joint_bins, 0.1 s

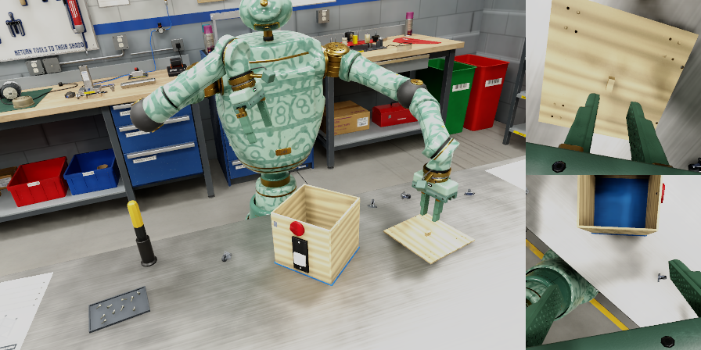R joints 90 40 -56 118 142 -132 70, 430 -142 369, 15 21 -97, 82 -58 0, 110. L joints 78 34 -83 58 107 -94 -22, 593 296 83, -2 -1 -100, -97 -26 2, 30. Torso joints 325. Base. Camera 1366 -355 730, -87 19 -46, 26 96 -9

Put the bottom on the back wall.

128 128 128 128 128 128 128 255 127 126 129 124 127 129 122 69 128 128 128 128
